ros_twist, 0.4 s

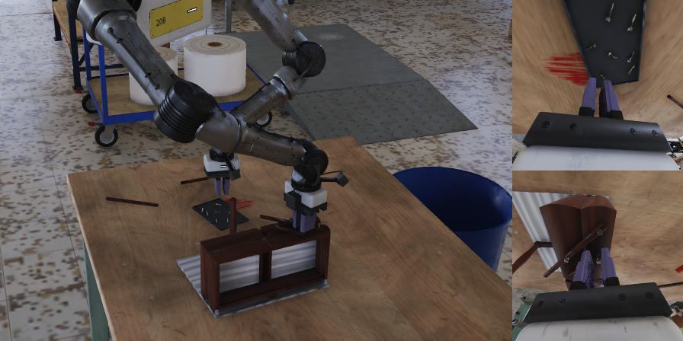R 530 -85 187, 0 1 -100, 96 -29 -1, 15. L 137 123 60, 0 0 -100, -69 -72 0, 10. Base. Camera 1321 -1506 1174, -49 74 -46, 83 56 2

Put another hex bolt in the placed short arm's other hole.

right_twist: {linear: {x: 0.001, y: 0.000, z: -0.003}, angular: {x: 0.00, y: 0.00, z: 0.00}}
right_gripper: {position: 0.015}
left_twist: {linear: {x: -0.003, y: -0.046, z: -0.012}, angular: {x: 0.00, y: 0.00, z: 1.11}}
left_gripper: {position: 0.010}
cmd_vel: {linear: {x: 0.000, y: 0.000}, angular: {z: 0.000}}
